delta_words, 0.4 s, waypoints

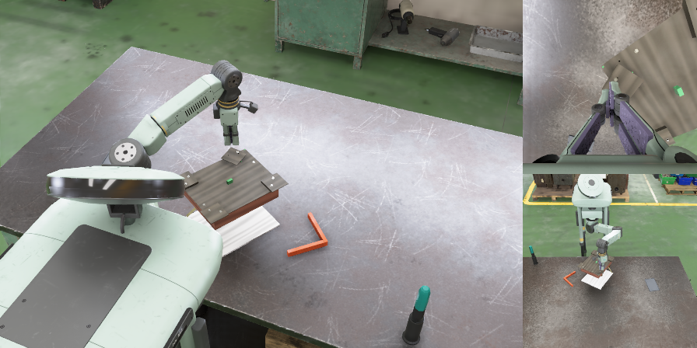R -108 1207 1428, 1 100 3, 2 3 -100, 0. Base. Camera 1448, -1 69 73, 100 1 0

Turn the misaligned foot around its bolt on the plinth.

R left 3 down 3 away 7 tipnear 1 cw 50 tipleft 1 open 1
